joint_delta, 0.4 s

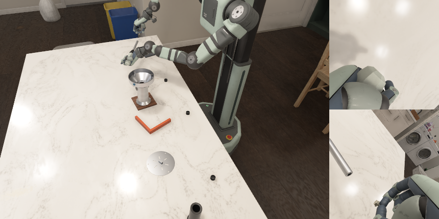R joints 136 5 -21 132 -10 34 -4, 436 -332 931, 2 -6 -100, 97 -26 3, 0, tips 15 35 89, 16 45 91, 6 38 53, -8 36 47. L joints 38 -8 116 65 -13 45 42, 608 -149 876, 94 -34 8, -4 11 99, 0, tips 30 -50 88, 16 -30 66, 4 -28 63, -7 -24 59. Torso joints 765. Base. Camera 732 1052 1613, -23 -68 -70, -95 32 -1

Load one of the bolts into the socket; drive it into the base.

R501473512500536491567500t502509494i501491494m500500500r500500500 L500499504502505504501500t498490495i499494477m500493478r499490479 B500500500
